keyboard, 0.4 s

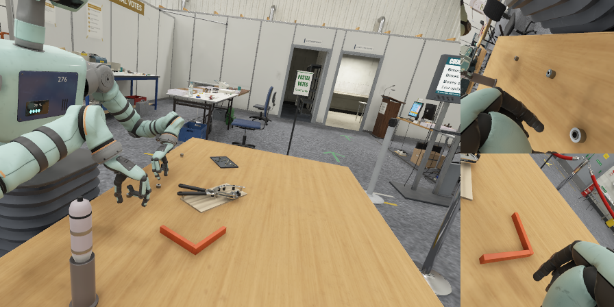R -191 326 560, -1 100 0, 100 1 -3, 29, tips 13 11 105, 12 68 106, 5 36 62. L -196 396 884, 24 96 -10, 37 1 93, 17, tips 13 -19 104, 13 -60 106, 5 -37 62. Base. Camera 449, 4 30 95, 99 -14 0

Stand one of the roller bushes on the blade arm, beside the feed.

R> x1 L> a9 f13 w2 k6 l15
